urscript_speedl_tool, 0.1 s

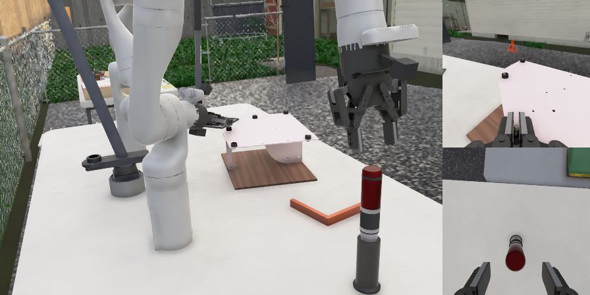R 230 224 675, 9 97 -21, -93 0 -37, 60. L -12 348 1282, 69 33 64, 69 -1 -73, 6. Camera 510, -2 32 95, 100 6 0

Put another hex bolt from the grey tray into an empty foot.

speedl(in_tool([0.000, 0.000, 0.000, 0.00, 0.00, 0.00]), a=5) # right
rq_move(75) # right
speedl(in_tool([-0.016, 0.005, 0.004, 0.00, 0.00, 0.00]), a=5) # left
rq_move(255) # left
